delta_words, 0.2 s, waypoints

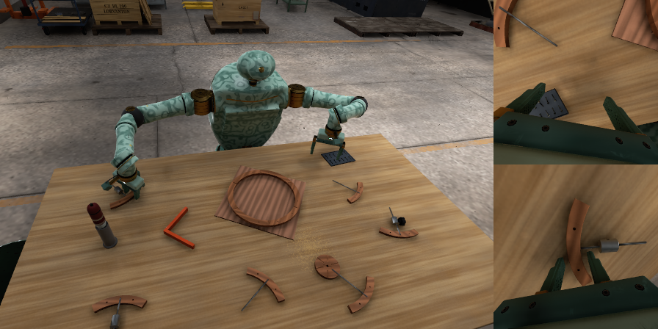R -421 852 744, -14 98 14, -89 -19 42, 42. L 416 776 969, 0 100 0, -96 0 27, 110. Base. Camera 1631, 4 66 75, 100 -6 0

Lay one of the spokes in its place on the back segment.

R down 1 away 1 close 40 L right 0
